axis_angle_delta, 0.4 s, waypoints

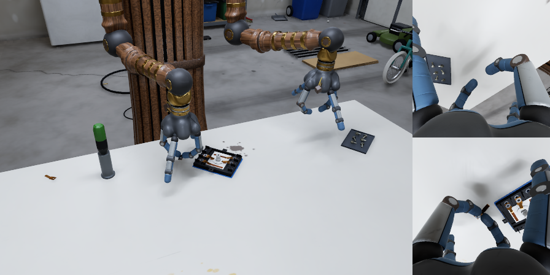R 487 -110 56, 0 -1 -100, 60 80 0, 4, tips 0 -13 162, 130 0 169, 0 11 161, -130 0 169. L 487 431 129, 0 0 -100, 0 -100 0, 33, tips 0 26 163, 145 0 158, 0 -26 163, -145 0 159. Base. Camera 1364 -362 745, -77 30 -56, 36 93 1

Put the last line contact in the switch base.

right position: -1.4 4.8 0.9; rotation: 0.01 0.00 -1.00 35.9; gripper: 0.1; thumb: 0.0 0.1 -0.1; index: 0.1 0.0 -0.1; middle: 0.0 -0.2 -0.1; ring: -0.2 0.0 -0.1
left position: 0.0 0.0 0.0; gripper: 3.3; thumb: 0.0 0.0 0.0; index: 0.0 0.0 0.0; middle: 0.0 0.1 0.0; ring: -0.2 0.0 -0.2
base: 0.0 0.0 0.0
